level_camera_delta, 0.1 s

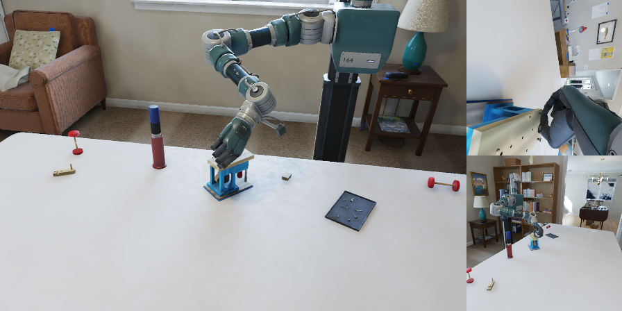R -36 554 882, -63 77 6, -9 0 -100, 0, tips 17 40 106, 19 52 108, 7 44 71, -10 41 63, -21 40 57. Base. Camera 662, 1 51 86, 100 -1 0

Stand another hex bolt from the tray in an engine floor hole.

R502499499501500513500t500501500i500499499m500500500r500500500l500500500 B500500500
